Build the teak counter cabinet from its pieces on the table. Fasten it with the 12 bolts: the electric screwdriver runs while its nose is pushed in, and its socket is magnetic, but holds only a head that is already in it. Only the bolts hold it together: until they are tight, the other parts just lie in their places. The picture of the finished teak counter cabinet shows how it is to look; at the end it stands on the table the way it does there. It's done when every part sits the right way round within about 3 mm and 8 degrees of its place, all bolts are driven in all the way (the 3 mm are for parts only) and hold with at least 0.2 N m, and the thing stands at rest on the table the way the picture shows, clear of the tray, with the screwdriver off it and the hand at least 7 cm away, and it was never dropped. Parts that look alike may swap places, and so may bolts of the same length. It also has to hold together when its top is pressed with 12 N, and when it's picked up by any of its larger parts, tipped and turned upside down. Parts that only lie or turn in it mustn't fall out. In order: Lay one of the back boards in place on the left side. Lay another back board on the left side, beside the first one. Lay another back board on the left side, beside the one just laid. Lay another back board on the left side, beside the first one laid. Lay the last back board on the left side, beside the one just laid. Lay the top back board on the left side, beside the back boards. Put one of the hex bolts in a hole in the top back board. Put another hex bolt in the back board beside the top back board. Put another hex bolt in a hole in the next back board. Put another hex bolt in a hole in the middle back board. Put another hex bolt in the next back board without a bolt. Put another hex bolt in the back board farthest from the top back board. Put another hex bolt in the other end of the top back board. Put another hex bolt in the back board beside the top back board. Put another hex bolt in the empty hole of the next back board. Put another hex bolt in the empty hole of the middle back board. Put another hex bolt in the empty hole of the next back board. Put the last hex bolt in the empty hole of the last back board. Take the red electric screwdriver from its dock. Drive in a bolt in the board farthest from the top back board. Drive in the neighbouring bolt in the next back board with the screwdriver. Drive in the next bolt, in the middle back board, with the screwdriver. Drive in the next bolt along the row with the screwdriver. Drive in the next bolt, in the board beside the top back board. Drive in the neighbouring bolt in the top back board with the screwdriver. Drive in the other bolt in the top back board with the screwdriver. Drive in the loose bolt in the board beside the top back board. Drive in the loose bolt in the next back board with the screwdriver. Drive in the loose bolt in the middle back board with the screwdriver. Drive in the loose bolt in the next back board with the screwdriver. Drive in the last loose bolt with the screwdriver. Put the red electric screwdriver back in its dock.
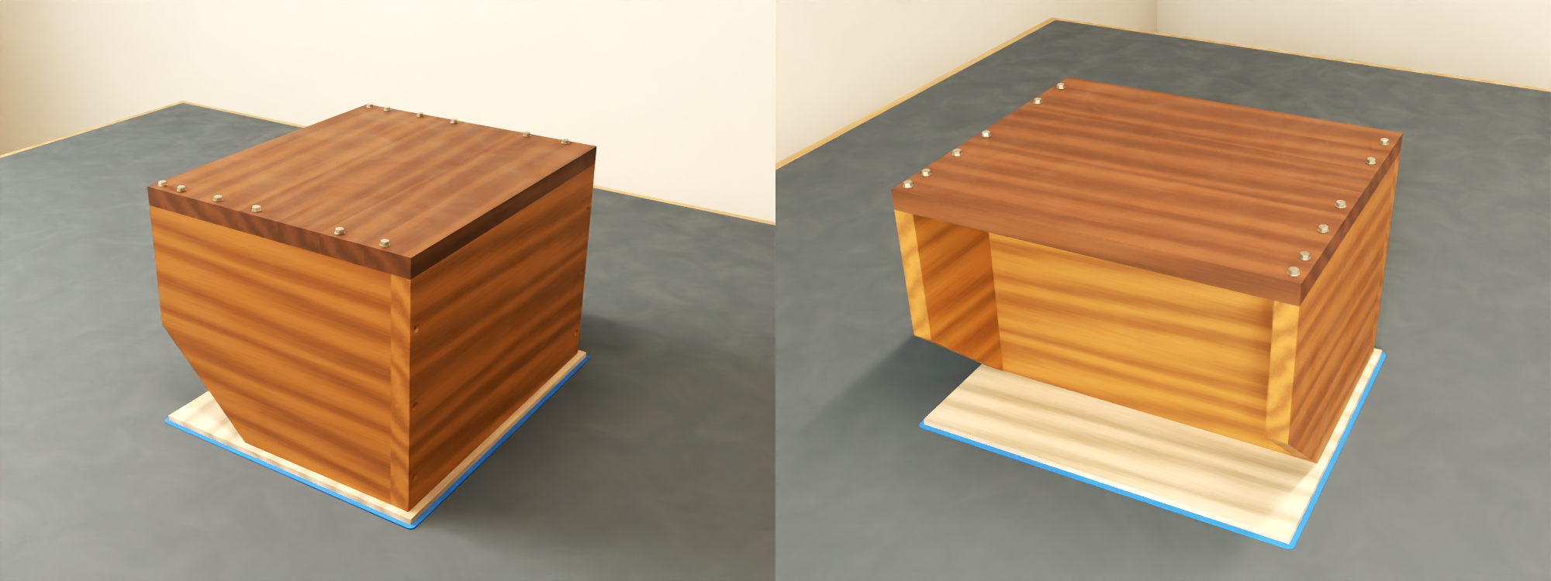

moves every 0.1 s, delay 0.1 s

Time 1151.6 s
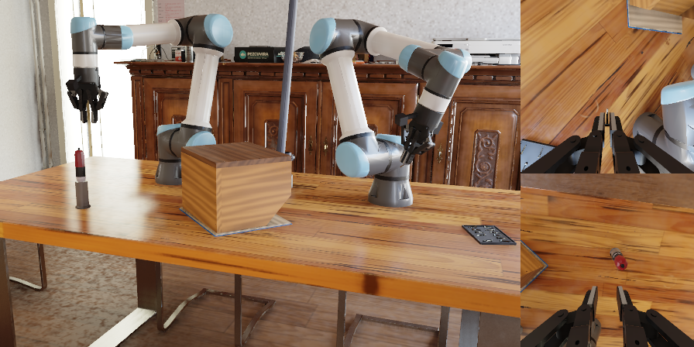C513 R366556669500600500403500524027 L602577619470593519461470587006

L455485525509491492500
L455486524509491492500
L455486523509491492500
L454485523509491492500
L455486524509491492500
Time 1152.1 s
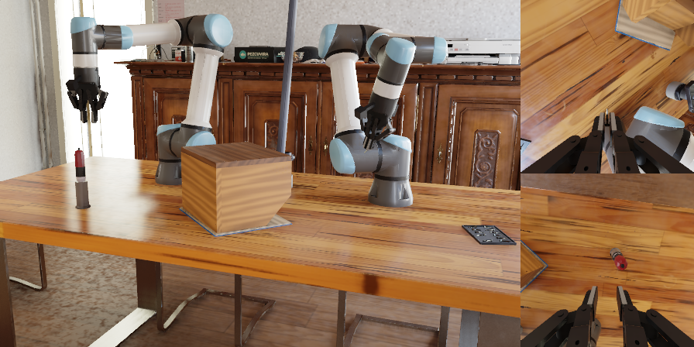C513 R366556669500600500403500524027 L578569632482594530441466573006

L457487523508491493500
L457487524508491493500
L457487525509491492500
L456487526509490492500
L456488526509490493500
